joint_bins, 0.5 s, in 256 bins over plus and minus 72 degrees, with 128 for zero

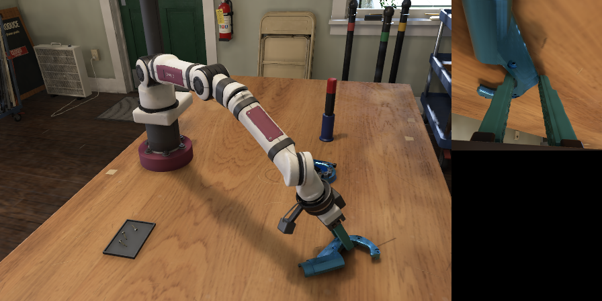R joints 36 77 39 15 71 -111, 547 -258 19, 39 31 -87, -62 79 0, 31. Camera 508 -885 581, -29 82 -49, 95 30 -5

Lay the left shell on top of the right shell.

128 126 129 127 129 128 0
